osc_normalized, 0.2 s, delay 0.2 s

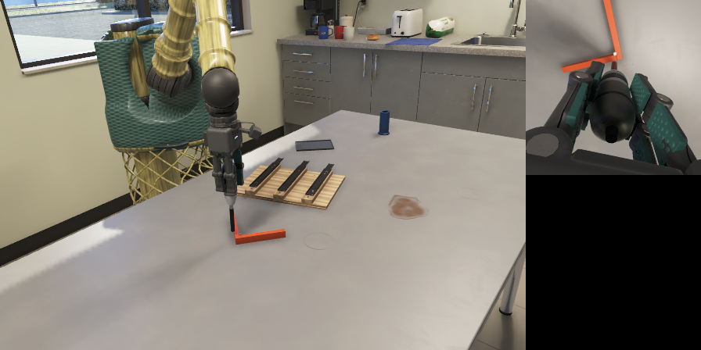R 436 -838 934, -1 1 -100, -21 -98 -1, 33. Base. Camera 678 -1735 1374, -16 89 -42, 99 15 -6

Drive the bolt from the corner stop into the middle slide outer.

[0.027, 0.004, -0.010, 0.001, -0.021, 0.000, 0.59, 0.000, 0.000, 0.000]
